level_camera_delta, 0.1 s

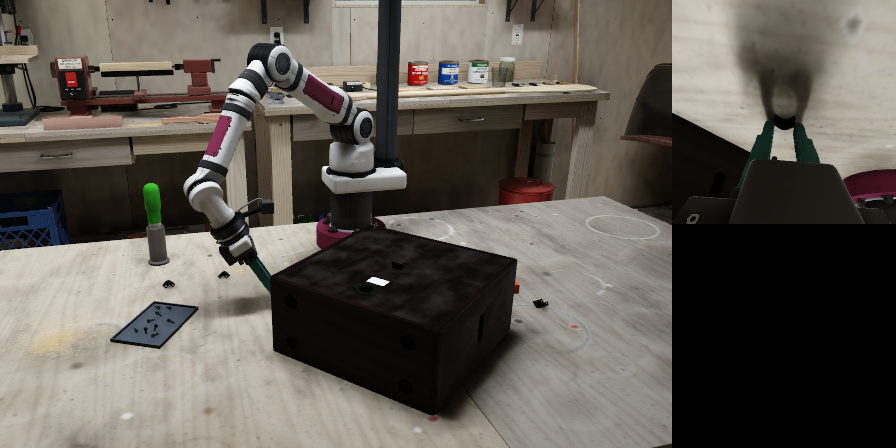R -124 529 1078, 48 87 13, -25 0 97, 23. Camera 553, 0 34 94, 100 0 0

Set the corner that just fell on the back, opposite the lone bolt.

R500497500500500500477
